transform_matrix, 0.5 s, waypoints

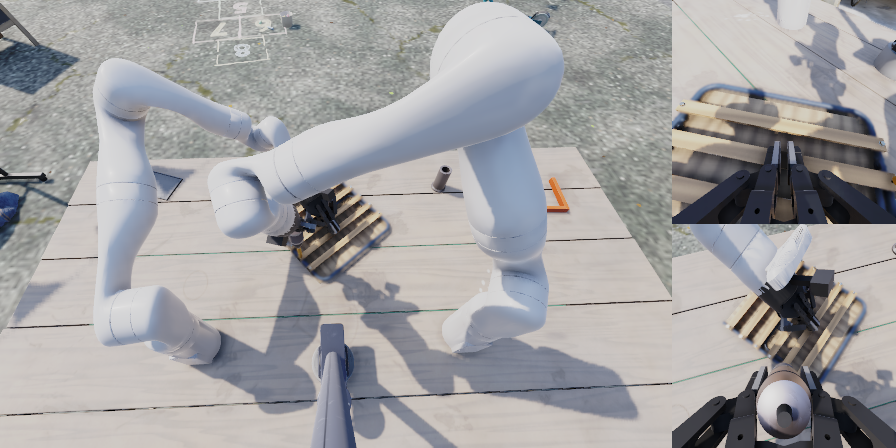R 282 82 205, 42 -11 -90, -26 -96 0, 38. L 371 -10 50, -53 -53 -67, -76 65 8, 7. Camera -92 -3 811, 52 -2 -85, -4 -100 0
right matrix: 0.869 -0.264 0.418 0.282 -0.240 -0.964 -0.112 0.082 0.432 -0.003 -0.902 0.205; gripper: 0.038
left matrix: -0.389 -0.755 -0.527 0.371 -0.549 0.650 -0.526 -0.010 0.739 0.085 -0.668 0.050; gripper: 0.007

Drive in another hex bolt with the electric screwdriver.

right matrix: 0.869 -0.266 0.418 0.281 -0.239 -0.964 -0.117 0.084 0.434 0.001 -0.901 0.205; gripper: 0.028
left matrix: -0.389 -0.756 -0.526 0.371 -0.549 0.649 -0.526 -0.010 0.739 0.084 -0.668 0.050; gripper: 0.008
